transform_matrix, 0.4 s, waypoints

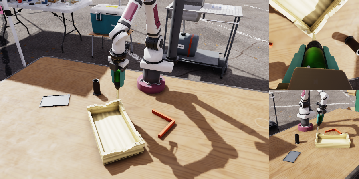R 303 -97 190, -18 -11 -98, -24 -96 16, 33. Camera 1044 201 688, -79 -23 -56, -29 96 2
matrix: 0.953 -0.241 -0.185 0.303 -0.264 -0.958 -0.111 -0.097 -0.150 0.155 -0.976 0.190; gripper: 0.033

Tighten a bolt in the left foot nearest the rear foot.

matrix: 0.967 -0.256 -0.009 0.283 -0.256 -0.967 -0.011 -0.096 -0.005 0.013 -1.000 0.193; gripper: 0.000
